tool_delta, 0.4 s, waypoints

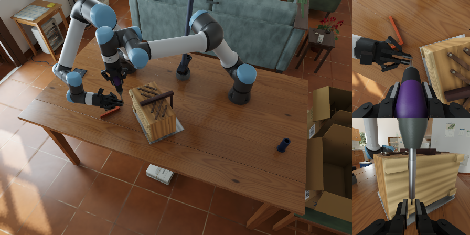R -331 1047 897, 99 11 -9, -9 0 -100, 12. L -307 865 892, 0 100 0, 98 0 18, 35. Camera 1169, 0 80 60, 100 0 0

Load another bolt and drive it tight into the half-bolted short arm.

R485448389496465505500 L490521412500500500490
